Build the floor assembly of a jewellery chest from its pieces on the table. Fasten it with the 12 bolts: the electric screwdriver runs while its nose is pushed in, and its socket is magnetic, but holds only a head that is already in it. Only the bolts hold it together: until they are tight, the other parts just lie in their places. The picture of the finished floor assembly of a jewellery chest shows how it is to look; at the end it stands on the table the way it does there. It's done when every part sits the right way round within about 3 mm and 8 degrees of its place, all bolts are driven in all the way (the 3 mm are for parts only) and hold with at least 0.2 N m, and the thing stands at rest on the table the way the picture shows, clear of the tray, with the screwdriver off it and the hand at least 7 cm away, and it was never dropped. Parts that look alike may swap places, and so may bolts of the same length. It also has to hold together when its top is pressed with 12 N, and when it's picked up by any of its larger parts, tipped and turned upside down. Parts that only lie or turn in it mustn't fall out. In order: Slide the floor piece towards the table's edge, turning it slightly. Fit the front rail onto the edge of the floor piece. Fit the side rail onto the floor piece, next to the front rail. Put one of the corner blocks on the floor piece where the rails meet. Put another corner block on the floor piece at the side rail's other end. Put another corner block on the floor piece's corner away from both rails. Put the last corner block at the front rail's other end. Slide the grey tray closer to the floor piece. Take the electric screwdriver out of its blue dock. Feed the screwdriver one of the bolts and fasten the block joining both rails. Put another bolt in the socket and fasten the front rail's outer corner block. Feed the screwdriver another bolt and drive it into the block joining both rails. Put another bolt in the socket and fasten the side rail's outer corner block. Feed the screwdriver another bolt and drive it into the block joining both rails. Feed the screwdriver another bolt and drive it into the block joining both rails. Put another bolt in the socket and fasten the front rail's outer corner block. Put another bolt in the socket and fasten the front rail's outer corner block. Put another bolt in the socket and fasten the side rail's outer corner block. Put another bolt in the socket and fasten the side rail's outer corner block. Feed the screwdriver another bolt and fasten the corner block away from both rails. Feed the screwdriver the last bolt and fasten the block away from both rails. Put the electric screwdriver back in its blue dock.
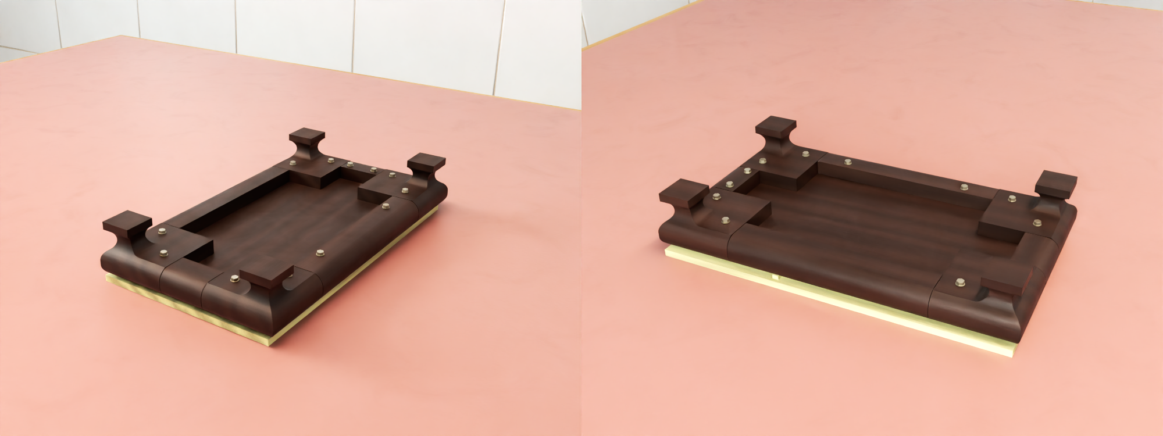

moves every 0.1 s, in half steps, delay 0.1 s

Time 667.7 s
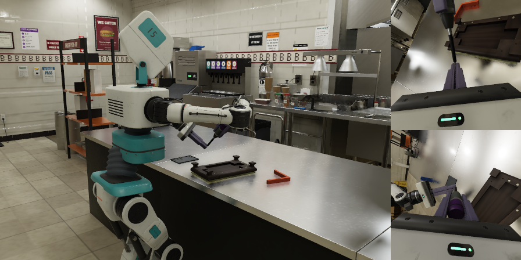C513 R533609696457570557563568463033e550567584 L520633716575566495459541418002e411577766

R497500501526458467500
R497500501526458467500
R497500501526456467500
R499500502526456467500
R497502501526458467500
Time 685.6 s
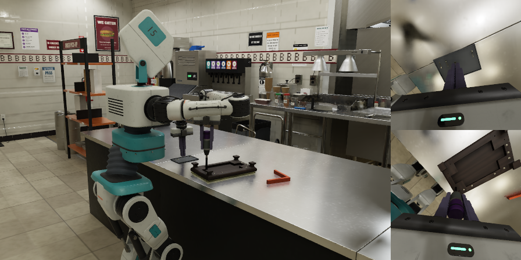C513 R518619652499600501599501486033e549556584 L485652736505600504593494537002e412598758

R498512499 L520490490510536491500
R498512499 L520490492510536491500
R500512500 L522488493510536491500
L522490491508536490500
L522490491508536490500
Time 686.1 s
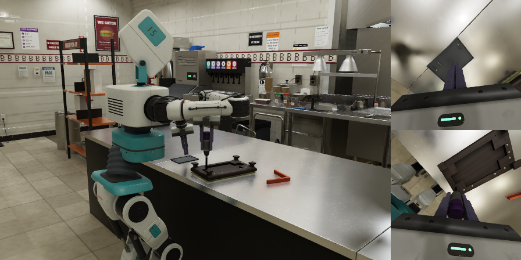C513 R518620653499600501599501486033e550556584 L490649734516598509599483502002e413596759

L520490490510536491500e495486507
R500512500 L520492490510536491500
L520490490510536489500
L521490488510536491500
L521490488510536491500
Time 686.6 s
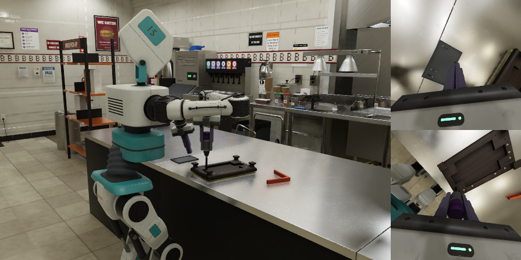C513 R518621653500600500599500486033e550556585 L495646731529595511591476467002e412593760

L521492488510536491500
L520492490510536491500
L521490488510536491500
L519488488510536491500
L519488488510536491500
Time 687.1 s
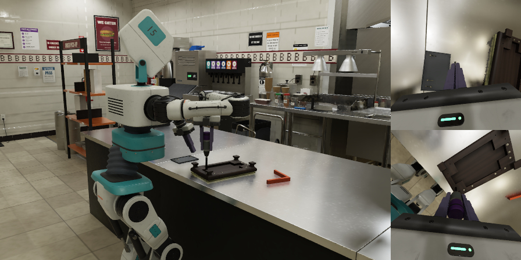C513 R518621653500600500599500486033e550556585 L501643728540591507572474435002e410592761

L521490488508536490500
R501510498 L521490488508536490500
L519490488510536491500
L520490486510536491500
R500510500 L520490486510536491500
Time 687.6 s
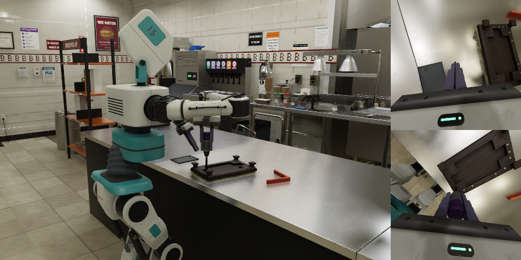C513 R518621652500600501599501486033e550556584 L506640725550587500542475413002e408590762

L518488485510536491500
R500512500 L518490485510536491500
L518492485510536491500
L518492485510536491500e502486505
L520492486510536491500
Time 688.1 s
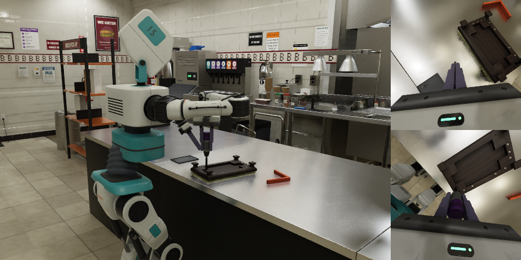C513 R518621653500600500599500486033e550556585 L511638720556582489508482402002e408588763

L519490488510536491500
L515490486510538491500
L515490486510538491500
L517490487510534491500
R501510498 L517492487509532493500
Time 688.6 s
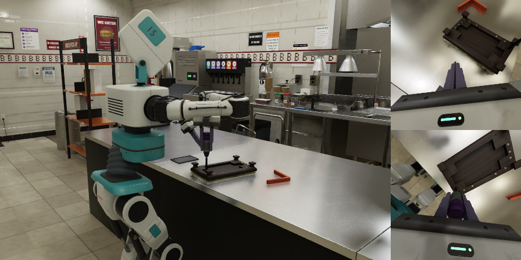C513 R518621653499600500599501486033e550557585 L516635717557579477472492404002e409585764

L512494489506528494500
L509494493506522494500
R500510500 L508494496504514495500
L503498497
hold
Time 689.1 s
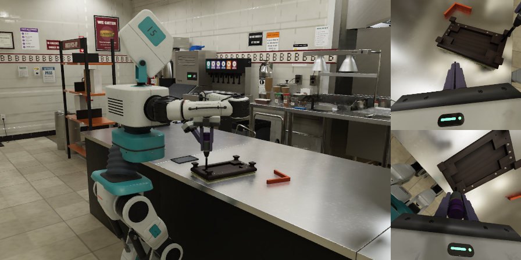C513 R518621653500600501599500486033e550557584 L519633715556577470453500412002e411584764

R501510498
hold
R501512498
hold
hold
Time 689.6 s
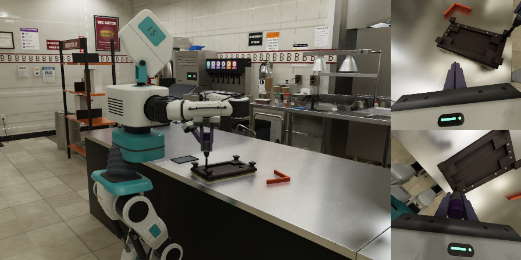C513 R518622652499600501599501486033e550557584 L519633714556577470453500412002e411584764

hold
R500512500
hold
hold
R499512497
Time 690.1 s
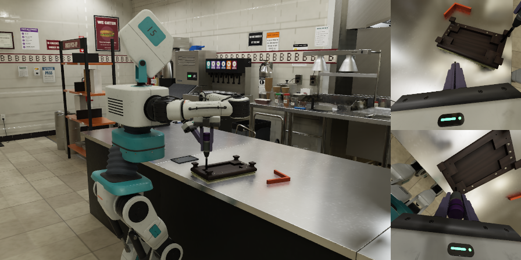C513 R518622653499600500599501486033e550557585 L519633715556577470453500412002e411585764

hold
hold
R500510500
hold
hold
